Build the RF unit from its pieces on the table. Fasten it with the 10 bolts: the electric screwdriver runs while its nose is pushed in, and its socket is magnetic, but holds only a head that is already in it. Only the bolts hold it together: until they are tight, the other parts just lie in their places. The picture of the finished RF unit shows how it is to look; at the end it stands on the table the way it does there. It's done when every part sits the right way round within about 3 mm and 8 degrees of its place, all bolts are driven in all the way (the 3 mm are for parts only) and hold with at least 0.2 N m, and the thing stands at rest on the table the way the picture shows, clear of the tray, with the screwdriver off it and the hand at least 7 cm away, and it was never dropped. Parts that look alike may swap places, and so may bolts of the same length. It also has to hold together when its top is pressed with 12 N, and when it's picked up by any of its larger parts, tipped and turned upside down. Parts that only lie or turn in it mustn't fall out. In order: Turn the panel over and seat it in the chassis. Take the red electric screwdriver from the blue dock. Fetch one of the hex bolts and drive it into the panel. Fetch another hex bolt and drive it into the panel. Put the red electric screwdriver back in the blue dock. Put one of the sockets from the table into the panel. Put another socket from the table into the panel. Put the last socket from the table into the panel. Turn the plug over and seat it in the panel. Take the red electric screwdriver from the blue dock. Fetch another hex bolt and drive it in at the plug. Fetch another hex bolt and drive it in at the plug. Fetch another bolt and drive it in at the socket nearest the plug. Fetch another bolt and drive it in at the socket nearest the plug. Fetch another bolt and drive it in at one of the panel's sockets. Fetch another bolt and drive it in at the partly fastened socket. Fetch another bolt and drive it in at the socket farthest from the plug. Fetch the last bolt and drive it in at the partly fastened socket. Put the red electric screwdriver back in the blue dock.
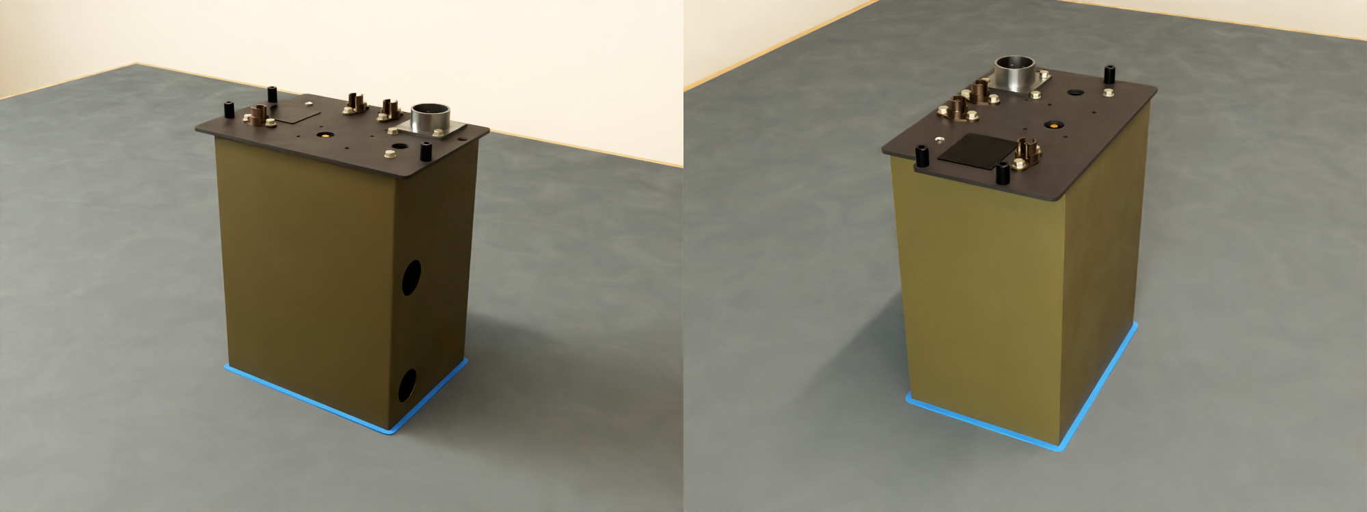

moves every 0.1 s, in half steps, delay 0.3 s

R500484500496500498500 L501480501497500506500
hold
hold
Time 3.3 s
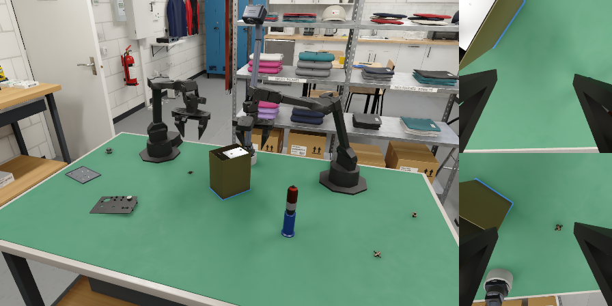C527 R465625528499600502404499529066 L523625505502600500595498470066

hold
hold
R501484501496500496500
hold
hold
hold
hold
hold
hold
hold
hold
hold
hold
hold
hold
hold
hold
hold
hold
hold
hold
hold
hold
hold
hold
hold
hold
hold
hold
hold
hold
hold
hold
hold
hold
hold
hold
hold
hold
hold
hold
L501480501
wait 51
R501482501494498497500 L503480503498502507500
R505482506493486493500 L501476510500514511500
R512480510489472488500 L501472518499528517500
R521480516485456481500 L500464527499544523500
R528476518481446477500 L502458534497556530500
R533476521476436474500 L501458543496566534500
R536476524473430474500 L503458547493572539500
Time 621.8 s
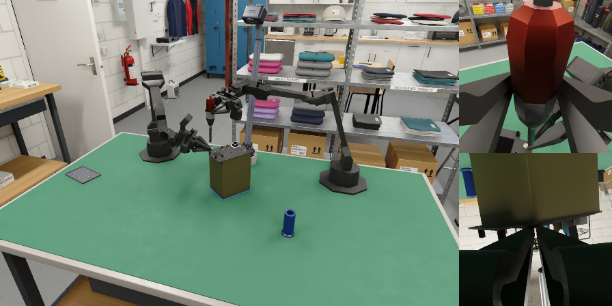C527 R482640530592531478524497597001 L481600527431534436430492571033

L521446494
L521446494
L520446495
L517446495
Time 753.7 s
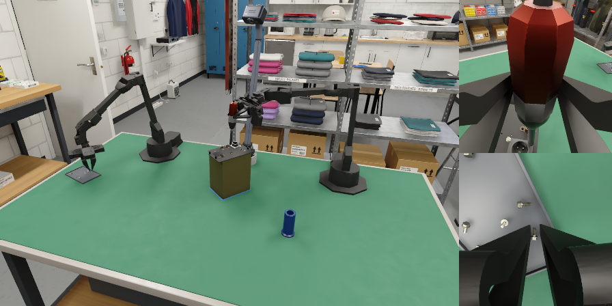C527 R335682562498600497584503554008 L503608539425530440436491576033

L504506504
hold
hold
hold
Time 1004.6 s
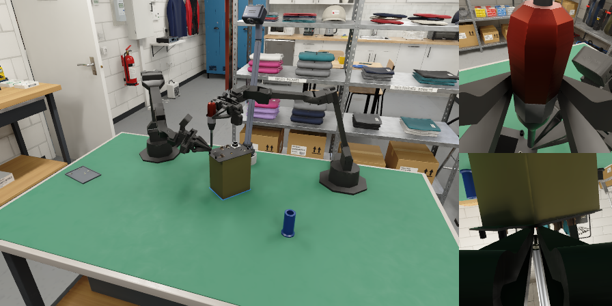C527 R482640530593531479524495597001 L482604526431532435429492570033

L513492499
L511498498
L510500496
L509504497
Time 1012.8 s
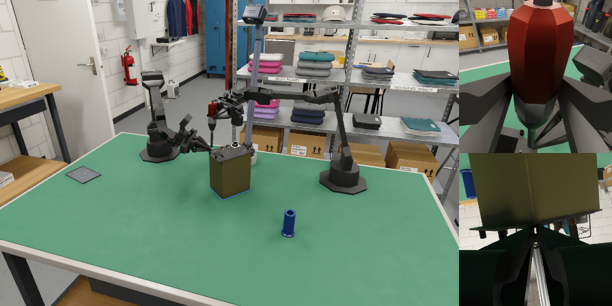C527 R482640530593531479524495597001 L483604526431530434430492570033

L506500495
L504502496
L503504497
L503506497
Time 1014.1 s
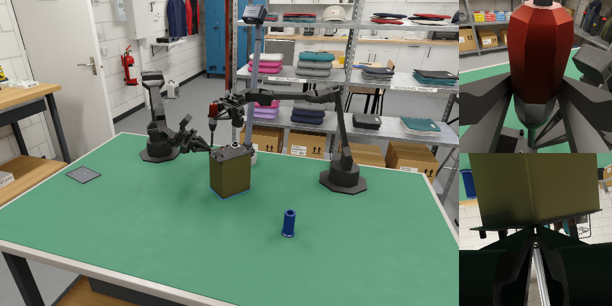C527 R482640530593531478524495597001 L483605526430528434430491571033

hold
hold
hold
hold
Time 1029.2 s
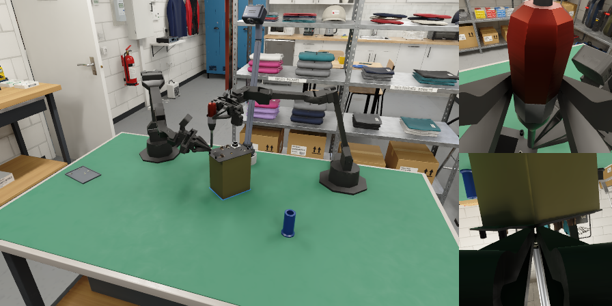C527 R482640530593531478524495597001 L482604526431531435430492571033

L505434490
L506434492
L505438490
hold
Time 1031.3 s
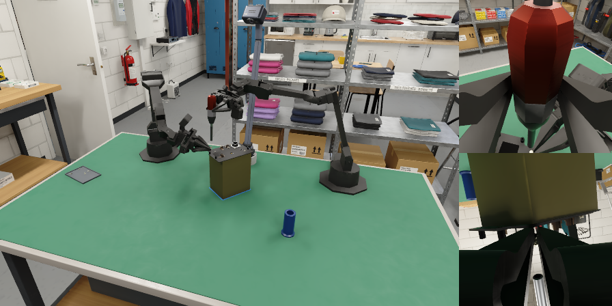C527 R481639531592532479524494597001 L482597526431531435430492571033

R376510487462480535500
R375524485462478541500
R372530488467478541500
R372538491473480541500
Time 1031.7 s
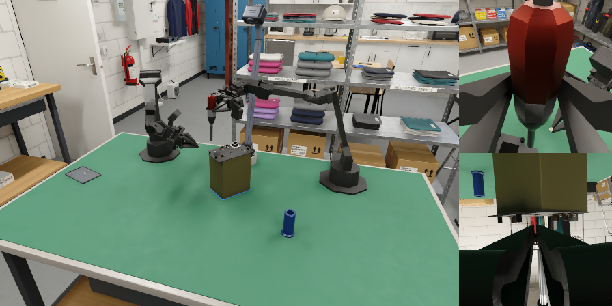C527 R467637531591538480519506598001 L482597526431531435430492571033

R370542495479482539500
R369540497482484539500
R367538501485486536500
R367536504487488536500
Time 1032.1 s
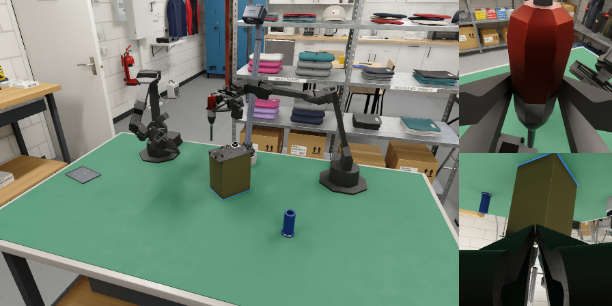C527 R447644530582554483503525597001 L482597526431531435430492571033

R365536505490488536500
R367534506492490535500
R365532508493490534500
R364530509495492532500
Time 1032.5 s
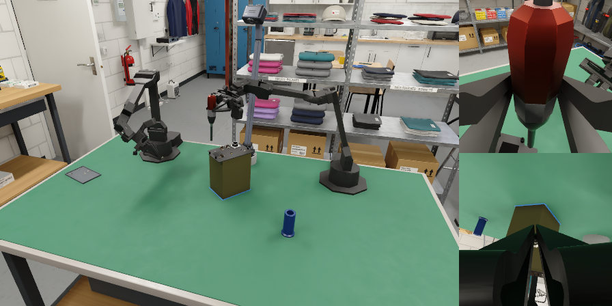C527 R426651531571569485490531595001 L482597526431531435430492571033

R362530510495492532500
R364530512495492532500
R362528513495492532500
R362528513496492534500
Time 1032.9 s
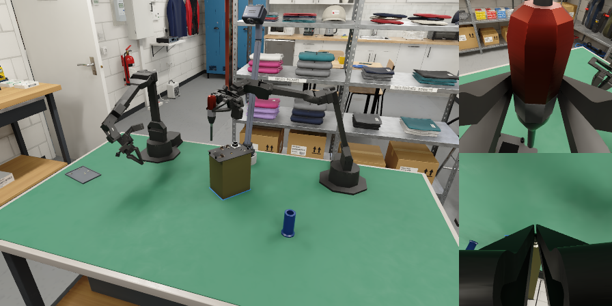C527 R406658533559580487479530593001 L482597526431531435430492571033

R359526516496492534500
R359526519496492534500
R359524522497492532500
R359522524497492532500
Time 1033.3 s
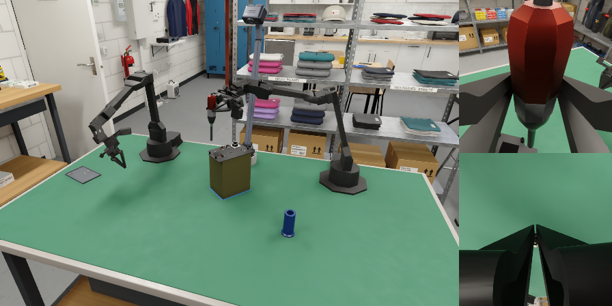C527 R385664536545589489470527592001 L482597526431531435430492571033

R360520529497490532500
R362518530499488534500
R360516534499488534500
R360514537500486533500
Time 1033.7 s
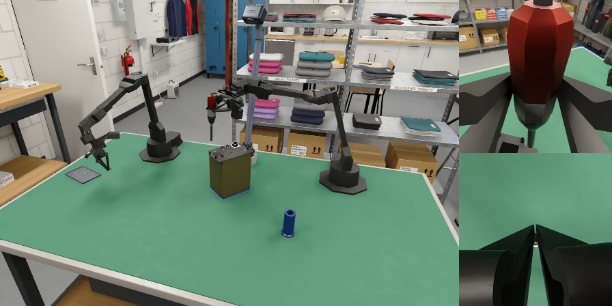C527 R364670541531595491461521590001 L482597526431531435430492571033

R361512539500486533500
R365510540502486531500
R374508538502486531500
R388506535502486528500
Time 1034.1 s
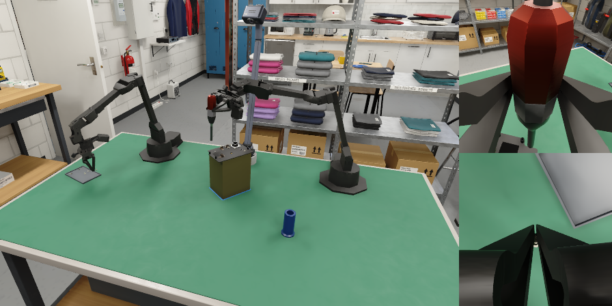C527 R344674547516599494452513587001 L482597526431531435430492571033

R408510531502488523500
R435520524502492517500
R458528517
R476526506501498507500
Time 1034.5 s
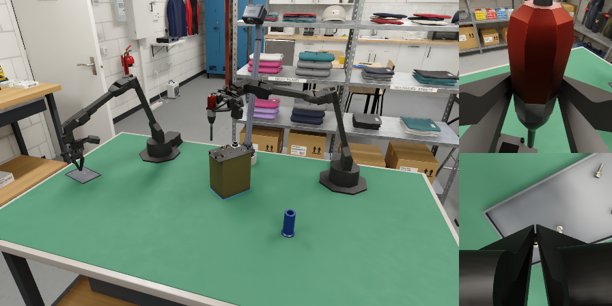C527 R327677553502600497444504583001 L482597526431531435430492571033

R489522502500498503500
R494518500
R497512500
hold
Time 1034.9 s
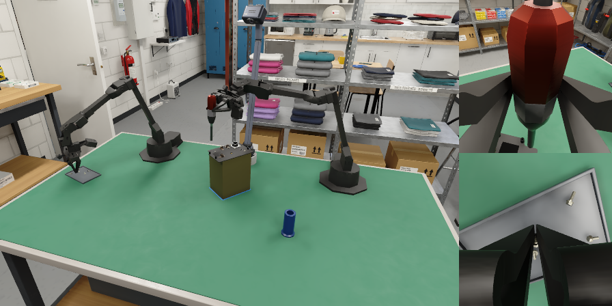C527 R321682556498600498442500581001 L482597526431531435430492571033

hold
hold
hold
hold
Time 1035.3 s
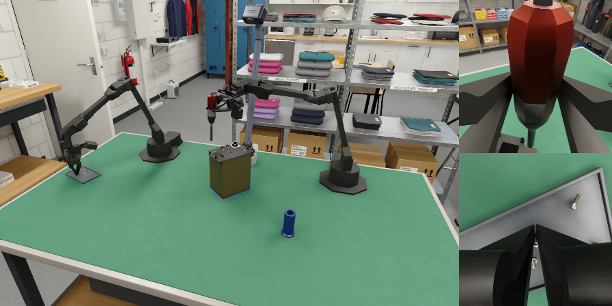C527 R321685556498600498441500581001 L482597526431531435430492571033

hold
R496494498499500501515
R496494498499500501509
hold
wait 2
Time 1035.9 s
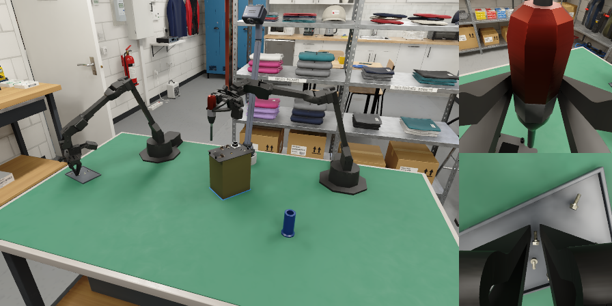C527 R321685556498600498441500581011 L482597526431531435430492571033

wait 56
R493490498
hold
hold
hold
hold
hold
hold
hold
R490488495498500504500
R486484488497504506500
R482484484
R485492484
R492498488497502503500
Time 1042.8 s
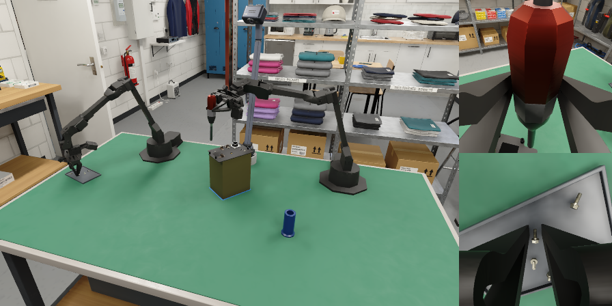C527 R321686556498600499442500581010 L482597525431531435430492571033

R496500493
hold
hold
hold
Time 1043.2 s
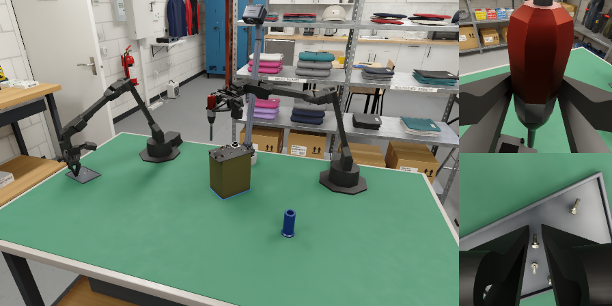C527 R320686556498600498443500582010 L482597525431531435430492571033

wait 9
R496492493
R495486491
R495482491499500501489
hold
hold
R490484490
hold
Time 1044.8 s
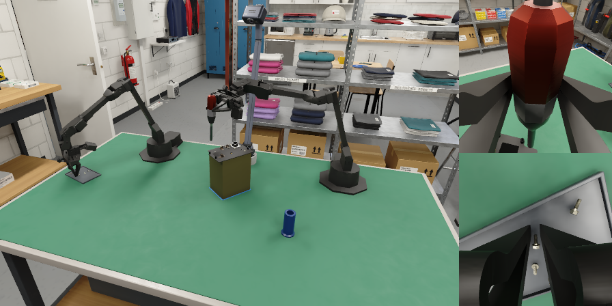C527 R320686556498600498443500582003 L482597525431531435430492571033

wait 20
R492482491
R489458488497500506500
R491430484494500505500
R517416474494502500500
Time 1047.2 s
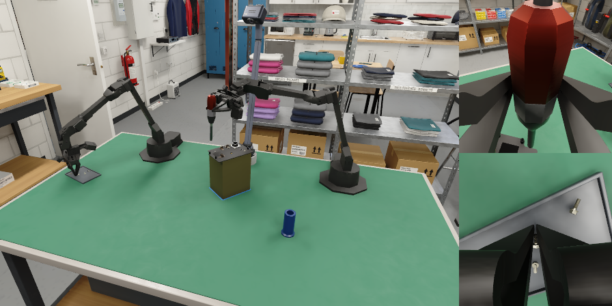C527 R320685555498600499443500582001 L482597525431531435430492571033

R550414462492504494500
R584424449492506488500
R605436443491506484500
R619446446492506480500
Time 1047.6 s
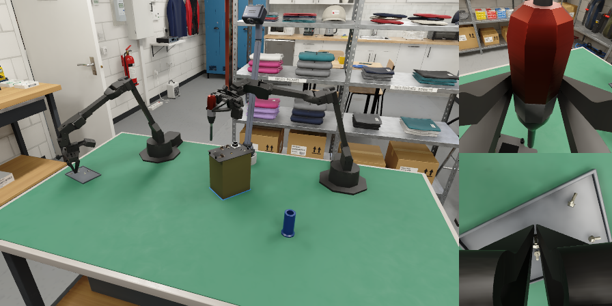C527 R321680555501600499444501583001 L482597525431531435430492571033

R625452452494508479500
R628456455495508477500
R630458458495508477500
R632458460494506476500
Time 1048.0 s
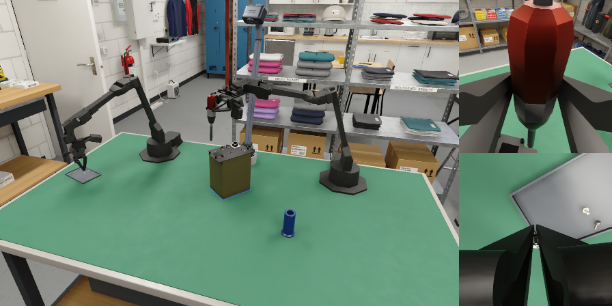C527 R338673547512599497448509585001 L482597525431531435430492571033

R633458461494506476500
R631456465494506476500
R633456467494506476500
R634454468494506476500
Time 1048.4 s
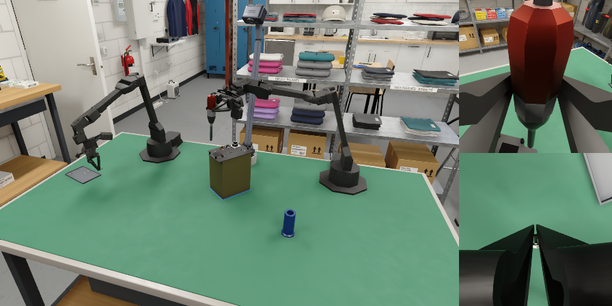C527 R358670541525597495454516587001 L482597525431531435430492571033

R635454472495506474500
R637454474495506474500
R635454475494506473500
R635454475494508473500
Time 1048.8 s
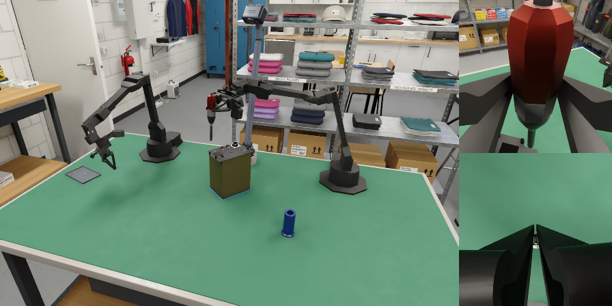C527 R378665537539592494460523589001 L482597525431531435430492571033

R634452477495508472500
R632450478495508472500
R631448479497508470500
R634448482497510470500
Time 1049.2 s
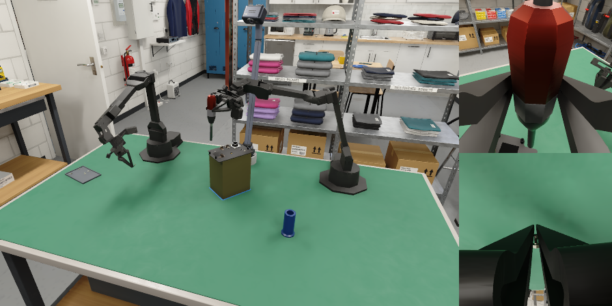C527 R399661533552585492468529590001 L482597525431531435430492571033

R634446485498512469500
R635444489500512467500
R633440491503512465500
R633440494504514463500
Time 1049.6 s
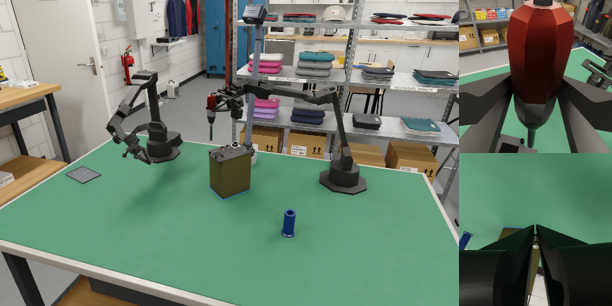C527 R419655530564576490477532592001 L482597525431531435430492571033

R633440496506516462500
R635438498508518462500
R633434502513518461500
R631432503516520461500
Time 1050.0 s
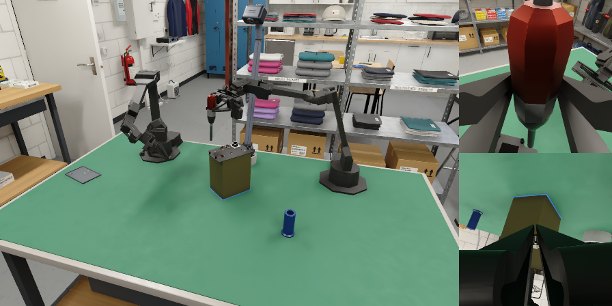C527 R440649529576564488490531595001 L482597525431531435430492571033

R627434505520522460500 L507458496
R619442504524522461500 L506454503497502506500
R607454504527522464500 L501450513497502503500
R592466505528522468500 L495450524498504504500
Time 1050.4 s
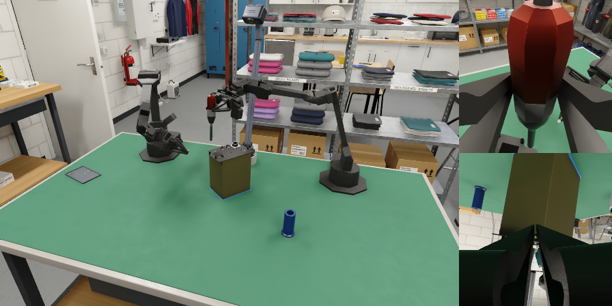C527 R461642529586549485505522597001 L482597525431531435430492571033

R578480504526520473500 L489454532500504506500
R555498503 L496454523501504510500
R532510503510508488500 L507454507501500513500
R514516501 L514458492
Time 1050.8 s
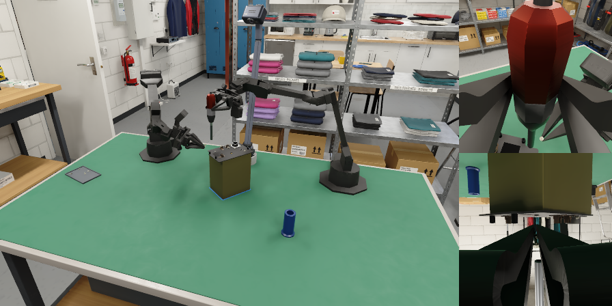C527 R477636530591536480519505598001 L481596526432533435430494571033

R506516500 L516464485
L519470485
R504502502 L520466484497498511500
hold
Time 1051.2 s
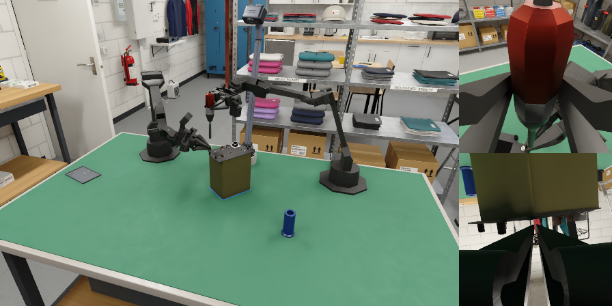C527 R482639530592532478524497597001 L480596529431533436430492571033

hold
hold
hold
hold
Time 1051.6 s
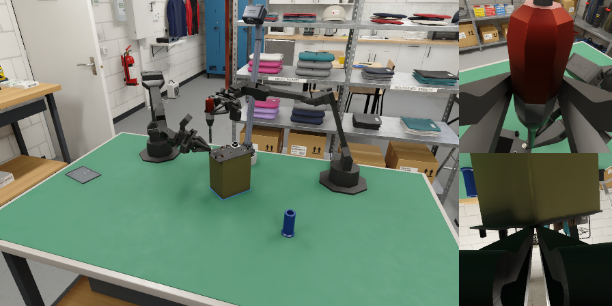C527 R482640530593531478524497597001 L480601528432533435430494571033

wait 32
L520440487
L520442484
L522444482
L522446480
L522446480
L523448481
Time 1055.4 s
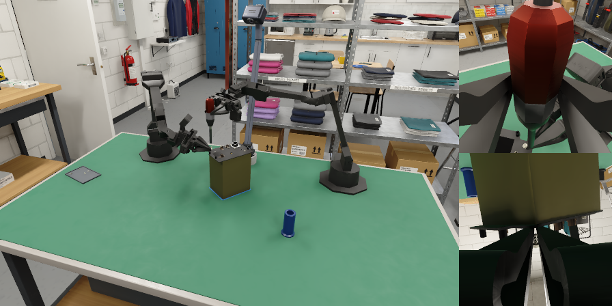C527 R482640530593531478524497597001 L480601528431533435430494571033

L522448482
L520446487
L517446489
L517446492
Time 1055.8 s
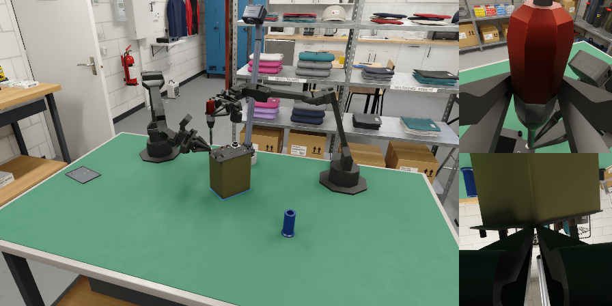C527 R482640530593531478524497597001 L481602527432533435430494571033

L517450492
L519454491
L517452489
L515452486
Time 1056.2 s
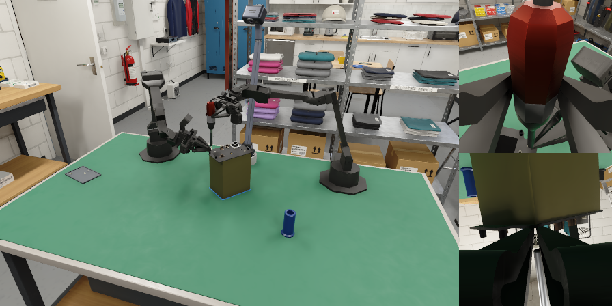C527 R482640530593531478524497597001 L481604526432533435430494571033

L512450483
L512448481
L513450485
L514454495
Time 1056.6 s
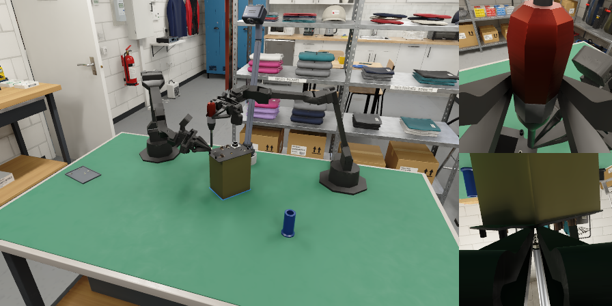C527 R482640530593531478524497597001 L482604526431532435430493571033

L516454496
hold
L514454498
hold
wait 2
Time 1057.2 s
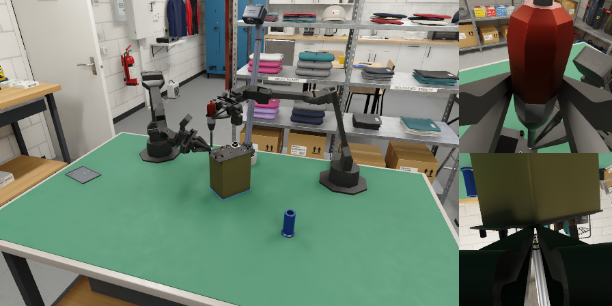C527 R482640530593531478524497597001 L482604526431532435430493571033

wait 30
L513458499
L513468502
L514478503
L514488501
L511496498
L510500496
L509502495
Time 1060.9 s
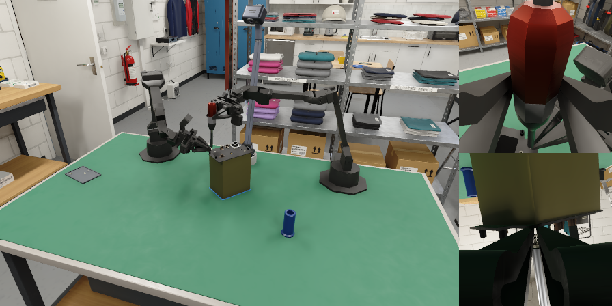C527 R482640530593531478524497597001 L482604526431531434429492570033

L507506496
L506506495
L506504495
L504506496
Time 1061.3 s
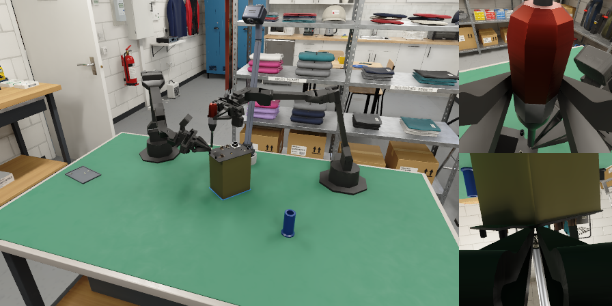C527 R482640530593531478524497597001 L483605526430529435430491571033

L503506497
L500500497
L499486496
L496476501
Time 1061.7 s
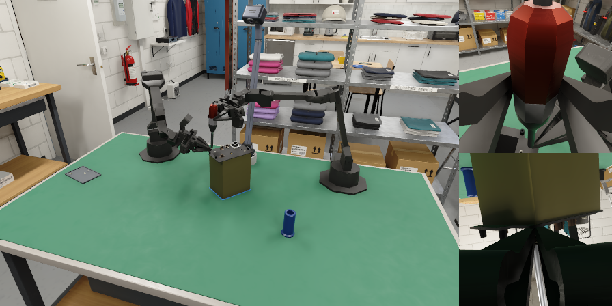C527 R482640530593531478524497597000 L483606526430528435430491571033

L494462508
R500484497497500497500 L506474497500500508500
hold
L509472497498500510500
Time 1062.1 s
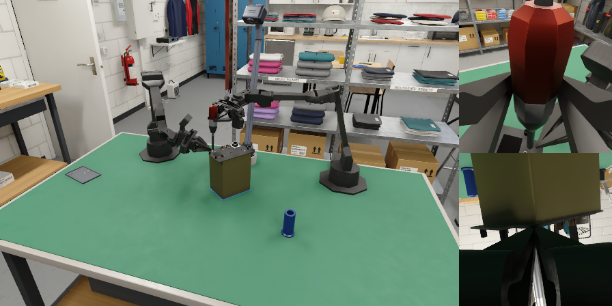C527 R482640530593531478524497597000 L483607525431530434429492570033

R504484499
hold
hold
hold
